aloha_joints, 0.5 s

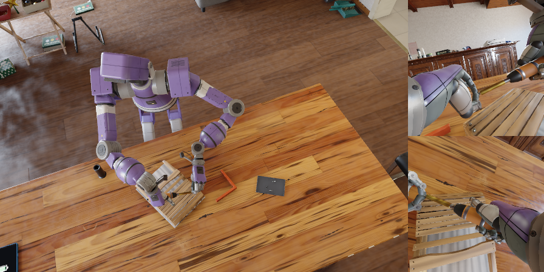R joints 89 5 -58 66 53 -95 47, 538 38 871, -55 7 -83, 83 8 -55, 0, tips 66 96 79, 21 31 75, 5 28 62, -11 27 54. L joints 48 58 -53 118 -25 -47 111, 545 193 871, 60 -30 -74, -80 -29 -53, 0, tips 18 -39 106, 19 -51 108, 7 -45 62, -10 -43 56. Torso joints 418. Base. Camera 1186 303 2397, -54 -2 -84, 8 99 -7
[0.841, 1.005, -0.933, 2.062, -0.441, -0.826, 1.936, 0.00, 0.018, -0.039, 0.106, 0.019, -0.051, 0.108, 0.007, -0.045, 0.062, -0.010, -0.043, 0.056, 1.558, 0.090, -1.007, 1.144, 0.933, -1.665, 0.814, 0.00, 0.066, 0.096, 0.079, 0.021, 0.031, 0.075, 0.005, 0.028, 0.062, -0.011, 0.027, 0.054, 0.418, 0.000, 0.000, 0.000]

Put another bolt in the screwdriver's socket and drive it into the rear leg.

[0.847, 0.992, -0.935, 2.062, -0.435, -0.835, 1.924, 0.00, 0.020, -0.050, 0.100, 0.021, -0.041, 0.102, 0.007, -0.045, 0.062, -0.010, -0.043, 0.056, 1.558, 0.092, -1.006, 1.149, 0.932, -1.664, 0.816, 0.00, 0.064, 0.095, 0.080, 0.021, 0.031, 0.069, 0.006, 0.030, 0.059, -0.011, 0.030, 0.050, 0.418, 0.000, 0.000, 0.000]
